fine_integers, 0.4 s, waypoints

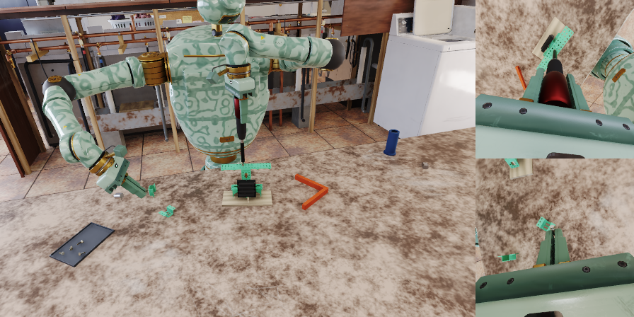R 480 -311 876, 5 62 -78, 99 -13 -5, 3. L 421 7 1049, 1 1 -100, -98 -18 -1, 35. Base. Camera 1264 -163 1392, -86 16 -49, 21 98 -5
48001,-31087,87637,-19655,-16940,-6393,297,42057,739,104938,-24091,19987,16,3532,0,0,0

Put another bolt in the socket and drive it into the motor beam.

48281,-18450,90777,-15907,-14318,-10116,459,42744,-417,108441,-24086,19968,7,106,4,-1,0
